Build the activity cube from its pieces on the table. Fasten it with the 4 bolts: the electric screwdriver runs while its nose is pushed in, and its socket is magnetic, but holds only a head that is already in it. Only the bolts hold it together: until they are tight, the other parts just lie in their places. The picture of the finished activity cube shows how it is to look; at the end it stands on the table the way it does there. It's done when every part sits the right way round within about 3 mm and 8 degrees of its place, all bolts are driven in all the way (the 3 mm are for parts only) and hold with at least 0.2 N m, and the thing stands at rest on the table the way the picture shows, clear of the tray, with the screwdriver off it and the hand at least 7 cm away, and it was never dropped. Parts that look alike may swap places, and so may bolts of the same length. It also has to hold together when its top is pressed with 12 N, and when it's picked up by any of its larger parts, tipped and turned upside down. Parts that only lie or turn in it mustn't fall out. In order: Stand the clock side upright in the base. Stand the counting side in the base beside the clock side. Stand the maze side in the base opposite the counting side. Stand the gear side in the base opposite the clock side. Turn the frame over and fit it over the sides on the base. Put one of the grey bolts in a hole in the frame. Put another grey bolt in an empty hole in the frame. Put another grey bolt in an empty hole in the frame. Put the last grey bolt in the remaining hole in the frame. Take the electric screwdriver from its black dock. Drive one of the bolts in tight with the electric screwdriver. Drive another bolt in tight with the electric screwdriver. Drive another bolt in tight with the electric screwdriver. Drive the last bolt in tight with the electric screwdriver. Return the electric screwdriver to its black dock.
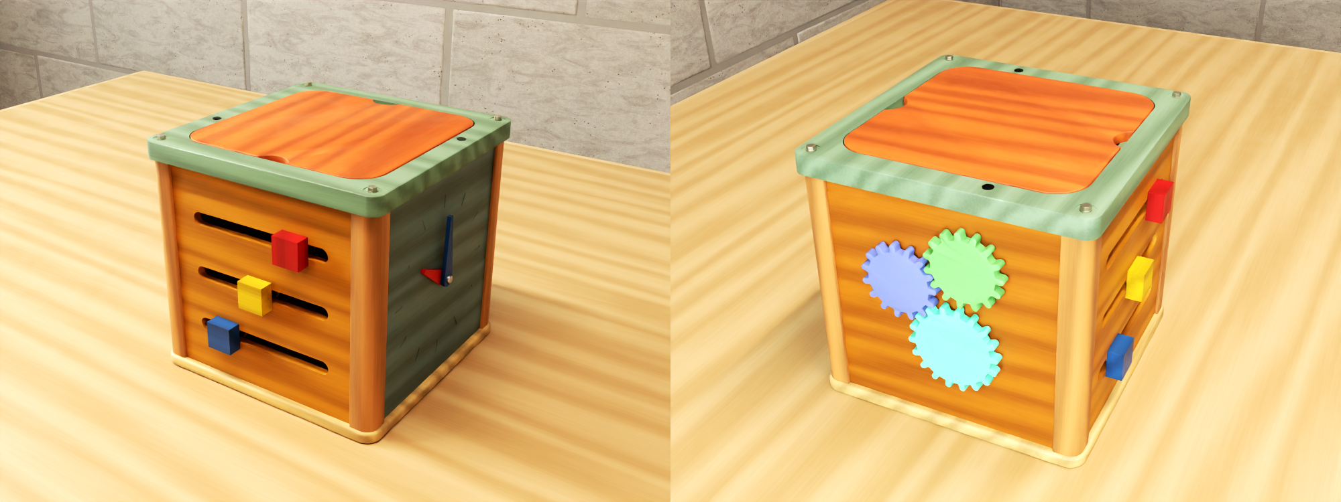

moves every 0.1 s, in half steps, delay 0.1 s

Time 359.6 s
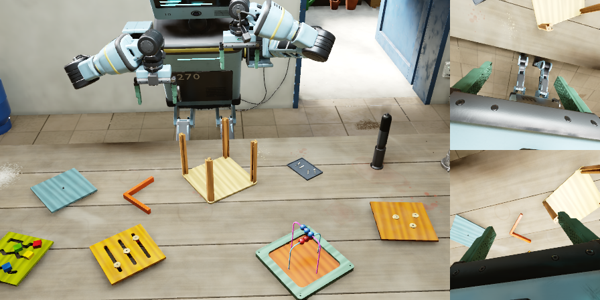C535 R435694602500600500600500502110e368673621 L506677633500600500400500497110e575656633

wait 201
R492504496500506500500 L498500498500500502500
R482510492500516500460e480494512 L494498494500500504460e506492506
R466520487500528500460e461482523 L488498490500500508460
R450526481500538500460e447476535 L484496488500502512460e508494508
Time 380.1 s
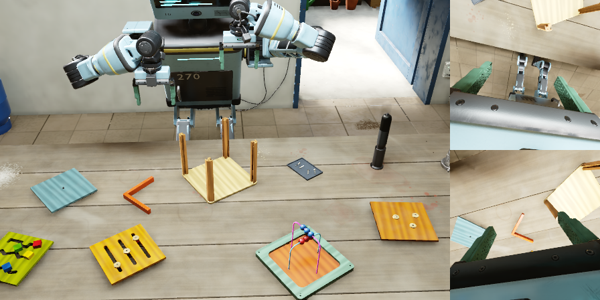C535 R433695601500600500600500497102e366673622 L506677633498600500400498497110e576656633

R437532474500550500460e441474543 L478496483502502514500e510492510
R427538470500558500460e441482545 L476494479502502516500e510488512
R423540468500562500465 L475492477502502518500e510490512
R425542466500562500500 L475494477500502518460
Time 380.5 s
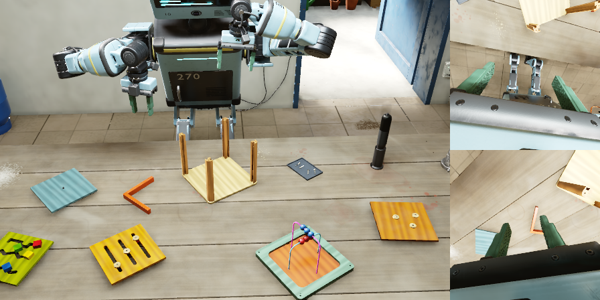C535 R420702596500600500592500461044e354668630 L501676629488599501401488499095e577654635

R425542466500562500500e461518533 L477494477500502518460
R427540468498560500500 L475494477500502518468e502512496
R427538470498560500500 L474494479502502518500
R427536472498560500500 L474494479500502518500
